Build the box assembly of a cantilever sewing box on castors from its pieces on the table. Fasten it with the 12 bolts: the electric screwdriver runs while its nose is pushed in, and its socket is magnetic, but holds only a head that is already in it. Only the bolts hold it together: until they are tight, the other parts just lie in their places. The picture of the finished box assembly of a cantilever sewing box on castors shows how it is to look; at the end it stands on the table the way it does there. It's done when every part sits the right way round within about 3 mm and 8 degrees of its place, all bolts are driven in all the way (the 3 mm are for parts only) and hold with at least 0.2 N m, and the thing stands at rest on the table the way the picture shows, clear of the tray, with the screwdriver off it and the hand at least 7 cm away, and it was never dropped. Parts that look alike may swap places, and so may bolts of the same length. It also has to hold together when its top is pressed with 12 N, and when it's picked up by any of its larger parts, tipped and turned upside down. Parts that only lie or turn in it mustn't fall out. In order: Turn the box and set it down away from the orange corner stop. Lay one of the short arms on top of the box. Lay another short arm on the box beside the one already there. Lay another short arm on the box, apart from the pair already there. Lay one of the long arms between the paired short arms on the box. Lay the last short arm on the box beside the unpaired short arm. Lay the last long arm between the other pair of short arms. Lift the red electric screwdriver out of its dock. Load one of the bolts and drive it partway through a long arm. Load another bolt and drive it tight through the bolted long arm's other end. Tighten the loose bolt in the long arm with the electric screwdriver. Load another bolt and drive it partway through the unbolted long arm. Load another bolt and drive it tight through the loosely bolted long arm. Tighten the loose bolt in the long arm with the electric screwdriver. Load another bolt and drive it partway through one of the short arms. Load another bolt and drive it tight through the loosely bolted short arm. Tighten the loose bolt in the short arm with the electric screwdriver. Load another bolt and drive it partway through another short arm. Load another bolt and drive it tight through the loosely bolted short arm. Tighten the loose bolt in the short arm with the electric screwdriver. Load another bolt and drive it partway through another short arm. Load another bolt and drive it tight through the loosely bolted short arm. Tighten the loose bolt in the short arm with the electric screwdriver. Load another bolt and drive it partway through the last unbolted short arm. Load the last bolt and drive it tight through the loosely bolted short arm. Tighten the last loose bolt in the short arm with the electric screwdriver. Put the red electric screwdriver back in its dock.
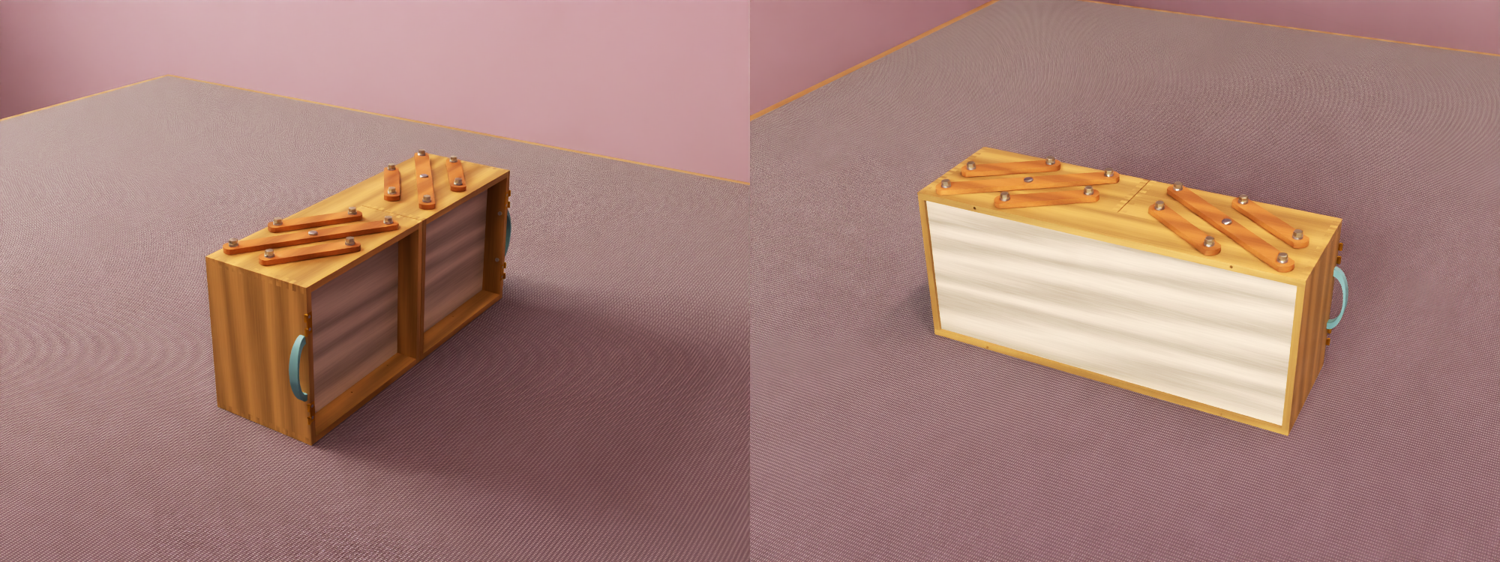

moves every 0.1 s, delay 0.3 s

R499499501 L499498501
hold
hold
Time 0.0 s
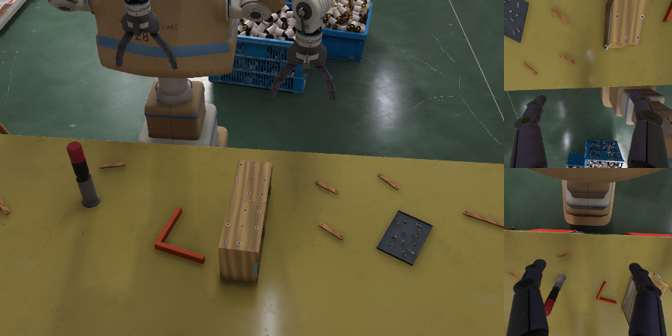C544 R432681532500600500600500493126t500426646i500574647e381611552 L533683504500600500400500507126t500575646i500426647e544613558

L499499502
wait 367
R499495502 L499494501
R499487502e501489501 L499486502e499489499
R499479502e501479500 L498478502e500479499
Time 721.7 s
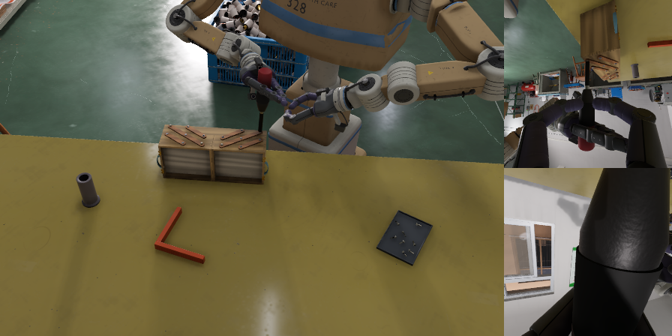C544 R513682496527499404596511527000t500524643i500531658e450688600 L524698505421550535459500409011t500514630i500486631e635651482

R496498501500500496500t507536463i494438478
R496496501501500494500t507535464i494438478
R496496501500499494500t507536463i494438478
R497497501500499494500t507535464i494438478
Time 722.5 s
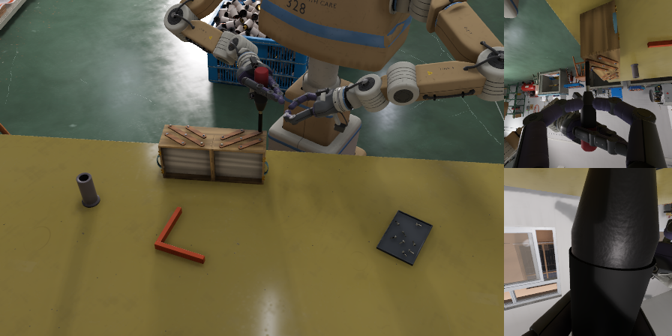C544 R511681495527499404596499527000t500524643i500531658e449687600 L524698505421550535459500409011t500514630i500486631e635651482

Rt507536463i494438478
Rt507535464i494438478
Rt507536463i494438478
Rt507535464i494438478
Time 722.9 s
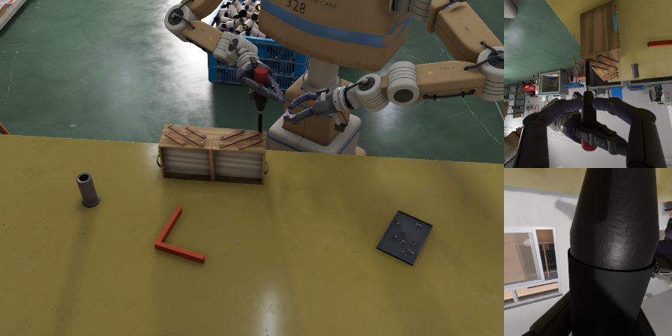C544 R511681495527498404596499527000t500524643i500531658e449688601 L524698505421550535459500409011t500514630i500486631e635651482

Rt507536463i494438478
Rt507535464i494438478
Rt507536463i494438478
Rt507535464i494438478
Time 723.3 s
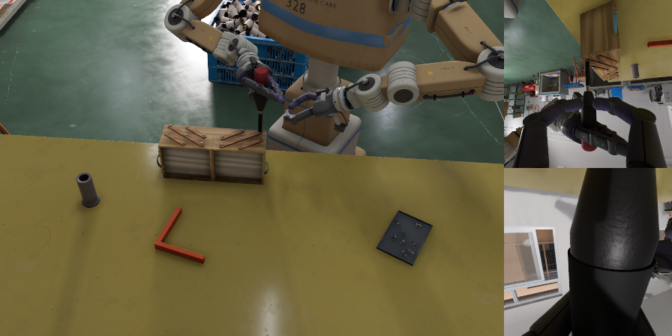C544 R511681495527498404596499527000t500524643i500531658e449688600 L524698505421550535459500409011t500514630i500486631e635651482

Rt507536463i494438478
Rt507535464i494438478
Rt507536463i494438478
Rt507535464i494438478
Rt507536463i494438478
Rt507535464i494438478
Rt507536463i494438478
Rt507535464i494438478
Rt507536463i494438478
Rt507535464i494438478
Rt507536463i494438478
Rt507535464i494438478
Rt507536463i494438478
Rt507535464i494438478
Rt507536463i494438478
Rt507535464i494438478
Rt507536463i494438478
Rt507535464i494438478
Rt507536463i494438478
Rt507535464i494438478
Rt507536463i494438478
Rt507535464i494438478
Rt507536463i494438478
Rt507535464i494438478
Rt507536463i494438478
Rt507535464i494438478
Rt507536463i494438478
Rt507535464i494438478
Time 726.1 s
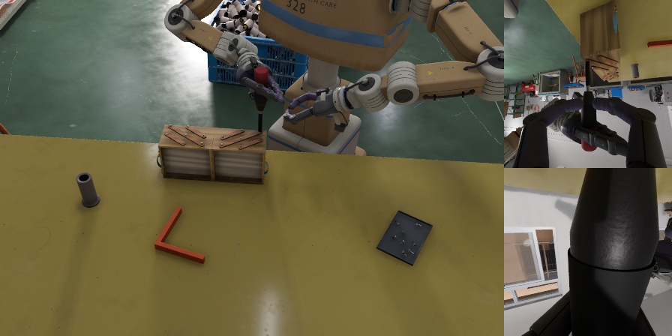C544 R511681495527498404596499527000t500524643i500531658e449688600 L524698505421550535459500409011t500514630i500486631e635651482

Rt507536463i494438478
Rt507535464i494438478
Rt507536463i494438478
Rt507535464i494438478
Rt507536463i494438478
Rt507535464i494438478
Rt507536463i494438478
Rt507535464i494438478
Rt507536463i494438478
Rt507535464i494438478
Rt507536463i494438478
Rt507535464i494438478
Rt507536463i494438478
Rt507535464i494438478
Rt507536463i494438478
Rt507535464i494438478
Rt507536463i494438478
Rt507535464i494438478
Rt507536463i494438478
Rt507535464i494438478
Rt507536463i494438478
Rt507535464i494438478
Rt507536463i494438478
Rt507535464i494438478
Rt507536463i494438478
Rt507535464i494438478
Rt507536463i494438478
Rt507535464i494438478 L502500499502498498500
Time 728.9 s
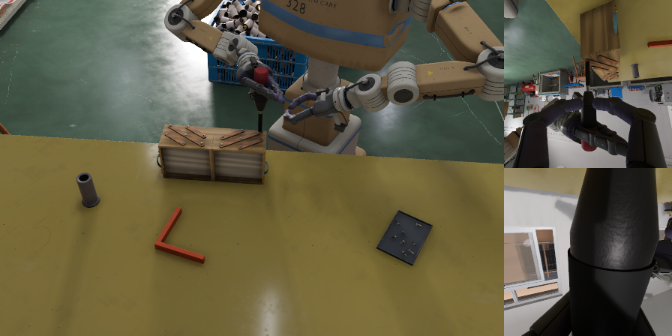C544 R511681495527499404596499527000t500524643i500531658e449688600 L524698505421550535459500409011t500514630i500486631e635651482

R500498502t507536463i494438478 L506502496505495494500
R499498501501500499500t507535464i494438478 L512506490510490488500
R499499500502500498500t507536463i494438478 L518510485516485482500i500501500
R496501495505500497500t507535464i494438478 L522513480521480478500
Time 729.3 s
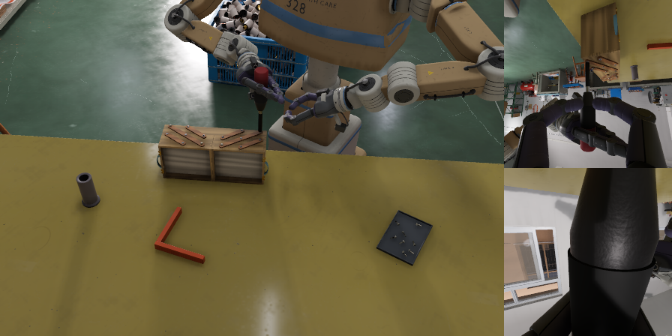C544 R511681495527499404596499527000t500524643i500531658e449688600 L525698505421551535461503408011t500514630i500486631e635651482

R493504490509500494500t507536463i494438478 L525515478522477476500t500499500
R489507486513500492500t507535464i494438478 L527517478521475475500
R486509484515500490500t507536463i494438478 L527517477520474476500
R485510483515500490500t507535464i494438478 L526517477519472476500
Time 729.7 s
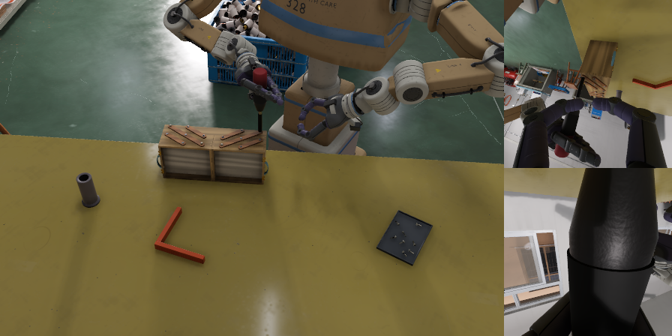C544 R510682493528502404596495528000t500524643i500531658e448687600 L533703498428562531488534407011t500514630i500487631e638649482

R486512483515500490500t507536463i494438478 L525516478518471477500i500501500
R489510485513500491500t507535464i494438478 L525515478517470477500e494493497
R491507490511500492500t507536463i494438478e499486489 L525516477516469477500
R495500495507500495500t507535464i494438478 L524515478513468478500
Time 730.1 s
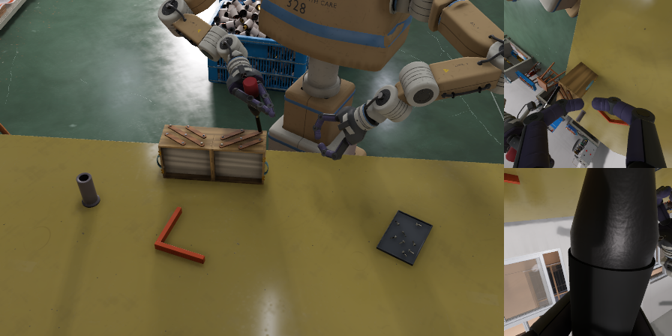C544 R504686486529517406594477525000t500524643i500531658e446680596 L545711488440576526537556426009t500513630i500487631e640647483

R497493499t507536463i494438478 L525516478512466479500
R500489500500500500500t507535464i494438478 L527517478510465480500
R500484498499500501500t507536463i494438478 L526516478509465480500
R498481492497500502500t507535464i494438478 L525516478508465481500
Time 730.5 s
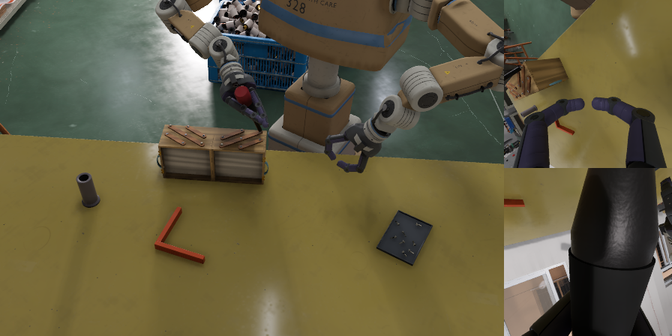C544 R501690481531527409591465521000t500524643i500531658e445675592 L556719478455587521580550466009t500513630i500488631e638645482

R495479485494500504500t507536463i494438478 L524517477506464482500
R495479480492499506500t507535464i494438478 L525518477504463483500
R495478476491499507500t507536463i494438478 L526517477503462483500
R495478475490500507500t507535464i494438478 L526517478501462484500e485502497
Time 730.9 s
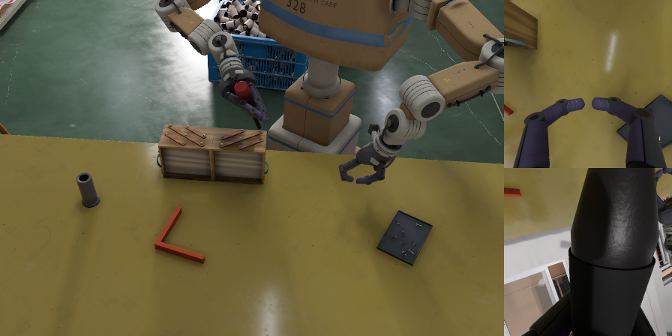C544 R501684478531524408592468522000t500524643i500531658e445673590 L567726468470594515595527518009t500513630i500488631e635646481

R493478475490500508500t507536463i494438478 L526517478499461484500
R492478476490500508500t507535464i494438478 L527516478497461485500e484502497
R492478477490501507500t507536463i494438478 L526516479496462487500e483500497
R494479478491501507500t507535464i494438478 L523516480495465488500
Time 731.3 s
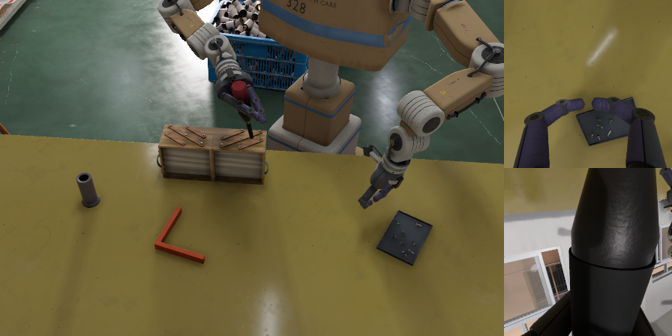C544 R499675467530514405594481527000t500524643i500531658e448670584 L579735458487599508574504567009t500513630i500488631e631647480

R495480481492501506500t507536463i494438478 L519516483495471490500
R496486487494501504500t507535464i494438478 L514516489496480493500
R498492494497501502500t507536463i494438478 L507511496497490497500
R499496499499501501500t507535465i494438478 L502506500498496499500
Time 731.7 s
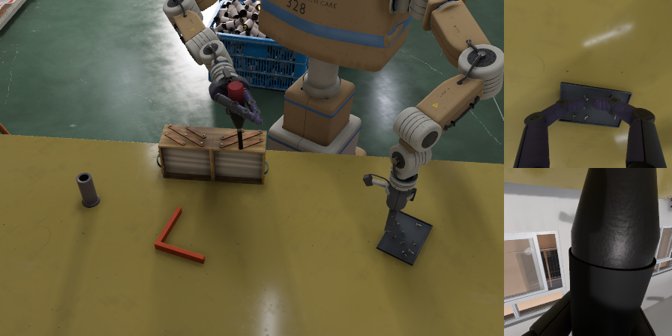C544 R496667457529503404596494528000t500524643i500531658e453667578 L590742448504600501531498595009t500513630i500488631e625648479

R500497501t507536463i494438478
Rt507535464i494438478
Rt507536463i494438478
Rt507535464i494438478
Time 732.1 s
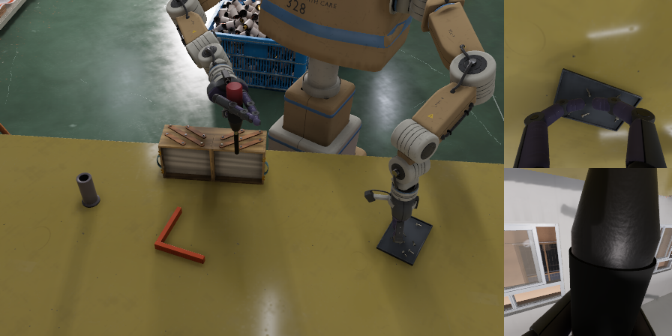C544 R495664454528499404596498528000t500524643i500531658e456666575 L593747446508600499517500599009t500513630i500488631e621652479

Rt507535464i494438478
Rt507536463i494438478
Rt507535464i494438478
Rt507535464i494438478
Rt507536463i494438478
Rt507535464i494438478
Rt507535464i494438478
Rt507536463i494438478
Rt507535464i494438478
Rt507536463i494438478
Rt507535464i494438478
Rt507536463i494438478
Rt507535464i494438478
Rt507536463i494438478
Rt507535464i494438478
Rt507536463i494438478
Rt507535464i494438478
Rt507536463i494438478
Rt507535464i494438478
Rt507536463i494438478
Rt507535464i494438478
Rt507536463i494438478
Rt507535464i494438478
Rt507536463i494438478
Rt507535464i494438478
Rt507536463i494438478
Rt507535464i494438478
Rt507536463i494438478
Rt507535464i494438478
Rt507536463i494438478
Rt507535464i494438478
Rt507536463i494438478
Rt507535464i494438478
Rt507536463i494438478
Rt507535464i494438478
Rt507536463i494438478
Rt507535464i494438478
Rt507536463i494438478
Rt507535464i494438478
Rt507536463i494438478
Rt507535464i494438478
Rt507536463i494438478
Rt507535464i494438478
Rt507536463i494438478
Rt507535464i494438478
Rt507536463i494438478
Rt507535464i494438478
Rt507536462i494438478
Rt507535464i494438478
Rt507536462i494438478
Rt507535464i494438478
Rt507535464i494438478
Rt507535464i494438478
Rt507535464i494438478
Rt507536463i494438478
Rt507535464i494438478
Rt507536463i494438478
Rt507535464i494438478
Rt507536463i494438478
Rt507535464i494438478
Rt507536463i494438478
Rt507535464i494438478
Rt507536463i494438478
Rt507535464i494438478
Rt507536463i494438478
Rt507535464i494438478
Rt507536463i494438478
Rt507535464i494438478
Rt507536463i494438478
Rt507535464i494438478
Rt507536463i494438478
Rt507535464i494438478
Rt507536463i494438478
Rt507535464i494438478
Rt507536463i494438478
Rt507535464i494438478
Rt507536463i494438478
Rt507535464i494438478
Rt507536463i494438478
Rt507535464i494438478
Rt507536463i494438478
Rt507535464i494438478
Rt507536463i494438478
Rt507535464i494438478
Rt507536463i494438478
Rt507535464i494438478
Rt507536463i494438478
Rt507535464i494438478
Rt507536463i494438478
Rt507535464i494438478
Rt507536463i494438478
Rt507535464i494438478
Rt507536463i494438478
Rt507535464i494438478
Rt507536463i494438478
Rt507535464i494438478
Rt507536463i494438478
Rt507535464i494438478
Rt507536463i494438478
Rt507535464i494438478
Rt507536463i494438478
Rt507535464i494438478
Rt507536463i494438478
Rt507535465i494438478
Rt507536463i494438478
Rt507535464i494438478
Rt507536463i494438478
Rt507535464i494438478
Rt507535464i494438478
Rt507536463i494438478
Rt507535464i494438478
Rt507535464i494438478 L500500502
Rt507536463i494438478 L500503502
Rt507535464i494438478 L500506503500501500500
Rt507535464i494438478 L500508503500502500500
Rt507536463i494438478 L500509502
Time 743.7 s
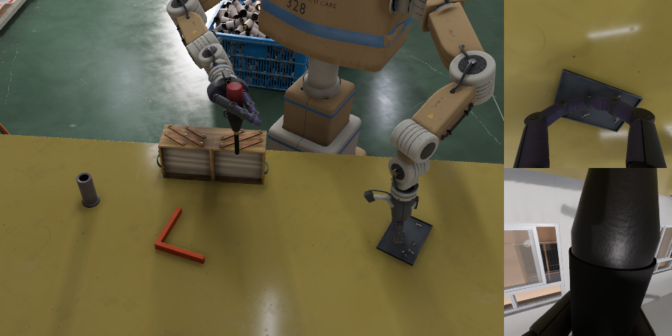C544 R495664453528499404596498528000t500524643i500531658e456666575 L593747446508600499517500599009t500513630i500488631e621652479

Rt507535464i494438478 L499508502
Rt507535464i494438478 L500505502
Rt507536463i494438478 L500504502
Rt507535464i494438478 L500502502
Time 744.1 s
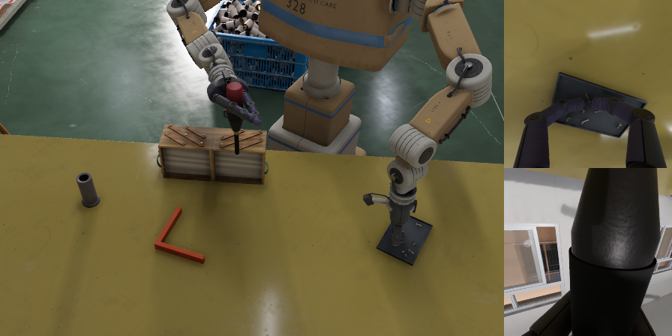C544 R495664453527499404596498528000t500524643i500531658e456666575 L593751446508600499519500598009t500513630i500488631e620654479

Rt507535464i494438478 L500500502t500499500i500501500
Rt507536463i494438478 Lt500496500i500505500
Rt507535464i494438478
Rt507535464i494438478 Lt500496500
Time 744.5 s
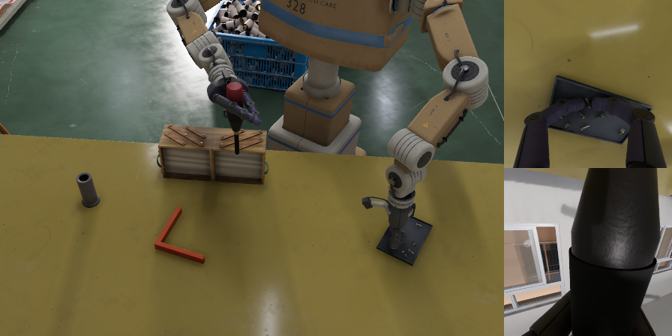C544 R495664453527499404596498528000t500524643i500531658e456666575 L593754446508600499519500598008t500513630i500488630e619656480

Rt507536463i494438478 L500498502t500497501i500504501
Rt507535464i494438478 Lt500497501i500504501
Rt507535464i494438478 Lt500497500
Rt507536463i494438478 Lt500500499i500502498
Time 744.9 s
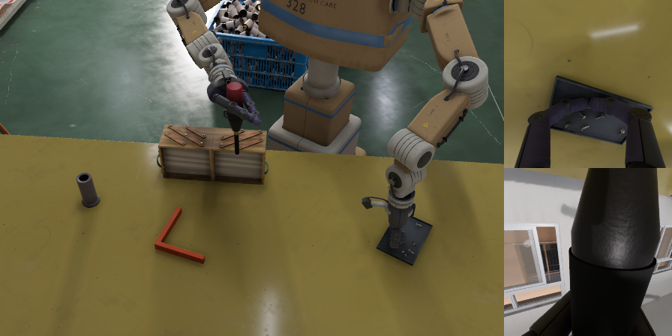C544 R495664453528499404596498528000t500524643i500531658e456666575 L593754446508600499519500598000t500509629i500492630e619656480

Rt507535464i494438478 L501499502i500503497
Rt507535464i494438478
Rt507536463i494438478 Lt500498499
Rt507535464i494438478 L500497502i500502499
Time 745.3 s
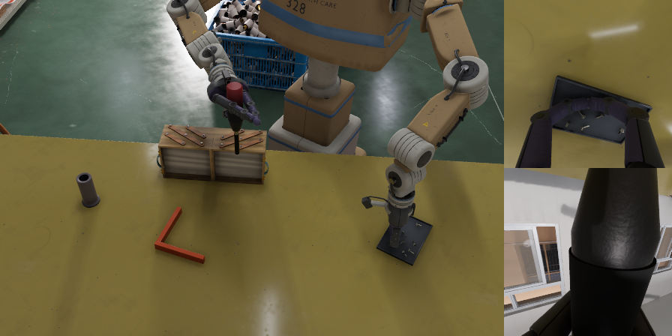C544 R495664454528499404596498528000t500524643i500531658e456666575 L592754446508600499519500598000t500507630i500494631e619656480

Rt507535464i494438478
Rt507536463i494438478 Li500503499
Rt507535464i494438478
Rt507535464i494438478
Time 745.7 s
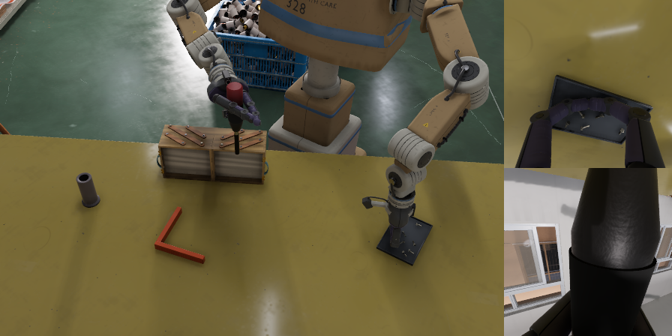C544 R495664453527499404596498528000t500524643i500531658e456666575 L593754446508600499519500598000t500508629i500494630e620656480

Rt507536463i494438478 Le500526506
Rt507535464i494438478
Rt507535464i494438478 L504500504500500499500
Rt507536463i494438478
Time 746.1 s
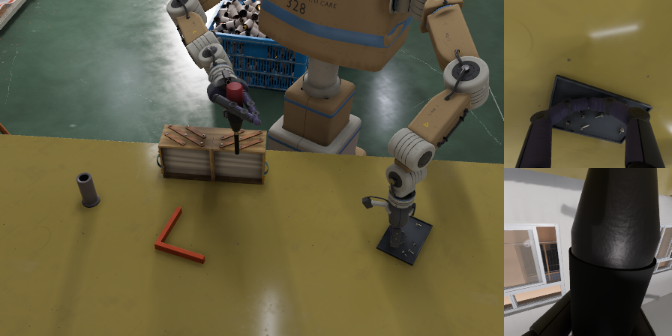C544 R495664453528499404596498528000t500524643i500531658e456666575 L593754446508600499519500598000t500508630i500494630e620656480

Rt507535464i494438478 L500497502
Rt507535464i494438478 L500495502
Rt507536463i494438478 L500489502
Rt507535464i494438478 L499483502e497489497
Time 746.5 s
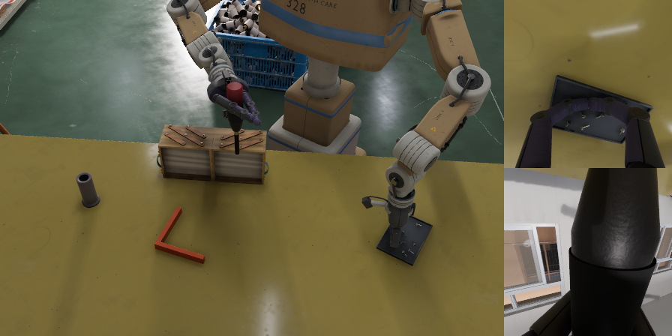C544 R495664453528499404596498528000t500524643i500531658e456666575 L593754446508600498519500598000t500508630i500494630e621662481

Rt507535464i494438478 L499483502
Rt507536463i494438478 L500485502
Rt507535464i494438478 L501492503
Rt507535464i494438478 L500495502
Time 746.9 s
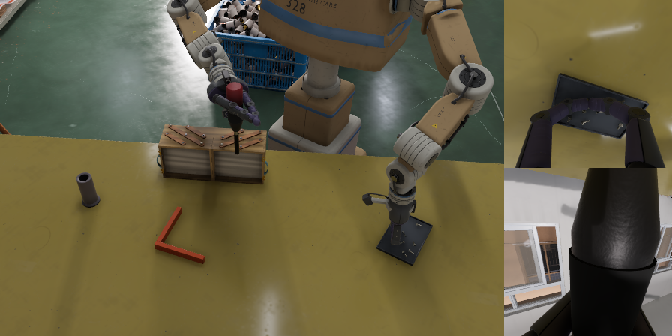C544 R495664453528499404596498528000t500524643i500531658e456666575 L592750446508600498519500598000t500508630i500494630e622660481

Rt507536463i493438478
Rt507535464i493438478
Rt507535464i493438478
Rt507536463i493438478
Rt507535464i493438478
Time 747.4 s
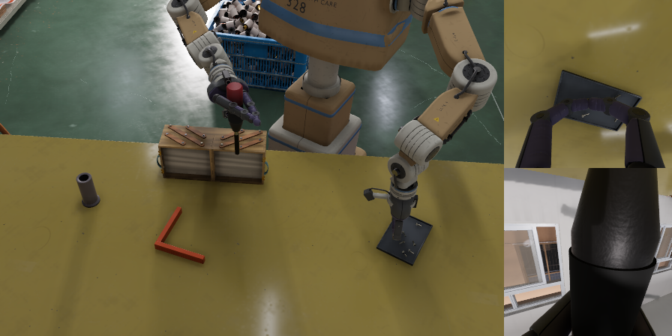C544 R495664453528499404596498528000t500524643i500531658e456666575 L592747446508600498519500598000t500508630i500494630e623658481

Rt507535464i493438478
Rt507536463i493438478
Rt507535464i493438478
Rt507535464i493438478
Rt507536463i493438478
Rt507535464i493438478
Rt507535464i493438478
Rt507536463i493438478 L500497502e495496498
Rt507535464i493438478 L499495502500501500500
Rt507535464i493438478 L497492502501505500500
Rt507536463i493438478 L494489503501511500500e492490497
Rt507535464i493438478 L489488505501518499500e488485496
Rt507535464i493438478 L484488507502527499500e483482496
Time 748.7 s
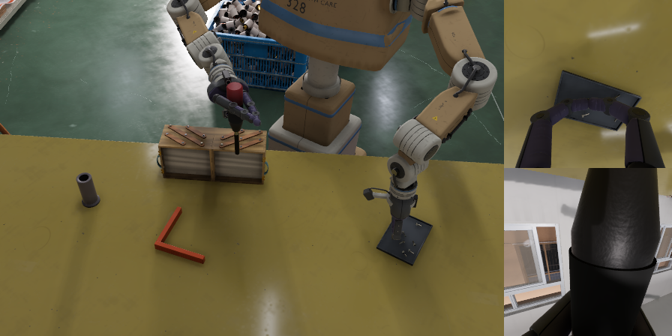C544 R495664453528499404596498528000t500524643i500531658e456666575 L592746446508600498519500598000t500508630i500494630e623656480

Rt507536463i493438478 L480488508503534499500e479480497
Rt507535464i493438478 L478488508504538499500
Rt507535464i493438478 L477488509504540499500i500503498
Rt507536463i493438478 L477489509504539500500e477490500
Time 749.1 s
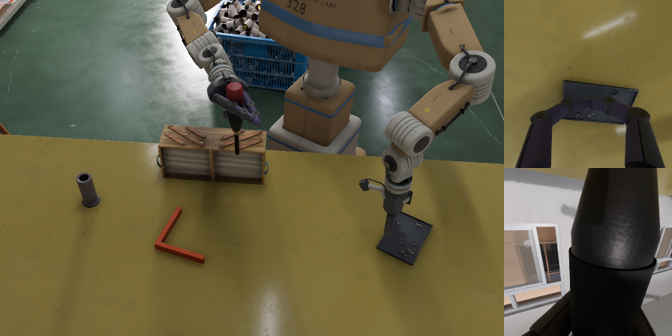C544 R495664453527499404596498527000t500524643i500531658e456666575 L588743447509600498544498590000t500508630i500494630e620651479

Rt507535464i493438478 L477490508503540500500
Rt507535464i493438478 L477491508503540499500
Rt507536463i493438478 L477491509503540499500
Rt507535464i493438478 L476490510503540500500
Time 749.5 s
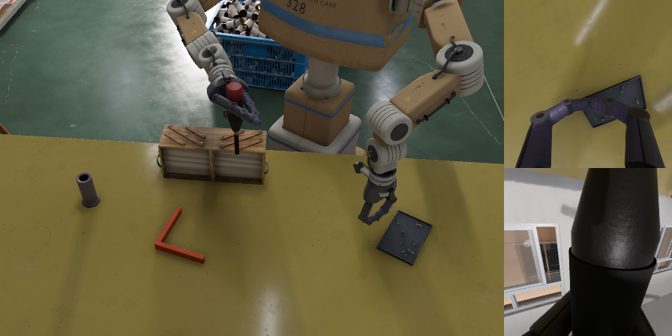C544 R495664453527499404596498528000t500524643i500531658e456666575 L578738450509600499585493553000t500508630i500494630e612645478

Rt507535464i493438478 L476490509503539501500
Rt507536463i493438478 L477490509503540502500
Rt507535464i493438478 L477490508502540505500
Rt507535464i493438478 L477490508501540509500
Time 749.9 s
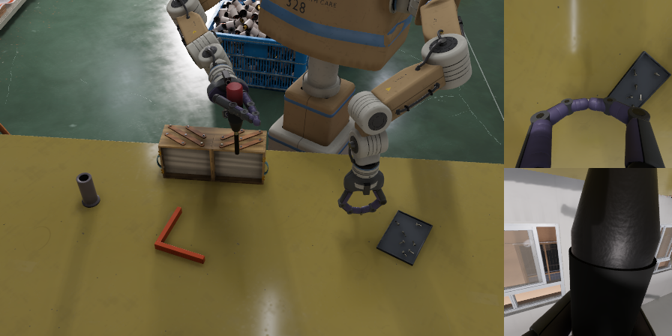C544 R495664453527499404596498527000t500524643i500531658e456666575 L568735453508600498600492497000t500508630i500494630e604641479

Rt507536463i493438478 L478490508501540512500
Rt507535464i493438478 L478489508499541515500
Rt507535464i493438478 L478490508497540517500
Rt507536463i493438478 L479490509495539518500e520496498
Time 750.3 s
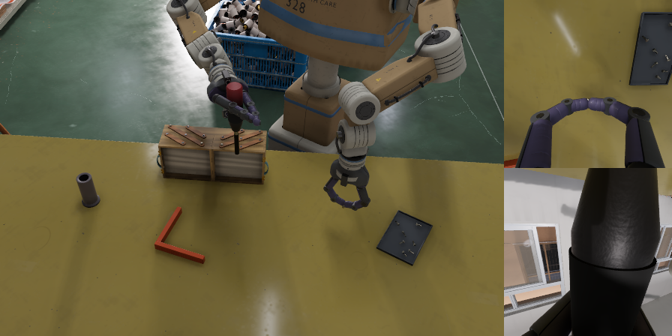C544 R495664453528499404596498528000t500524643i500531658e456666575 L558732455500600498582499443000t500508630i500494630e601637479

Rt507535464i493438478 L479490509494537519500
Rt507535464i493438478 L478489508493534520500
Rt507536463i493438478 L478490507493528519500
Rt507535464i493438478 L477490507494521520500
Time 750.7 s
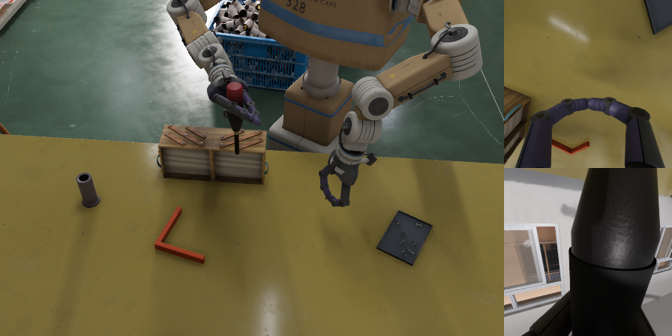C544 R495664453528499404596498528000t500524643i500531658e456665575 L548728458478597501536509407000t500508630i500494630e609635479

Rt507535464i493438478 L477491508496513520500
Rt507536463i493438478 L478491508499506519500
Rt507535464i493438478 L478492508502502519500
Rt507535464i493438478 L478492507503500518500t500499500
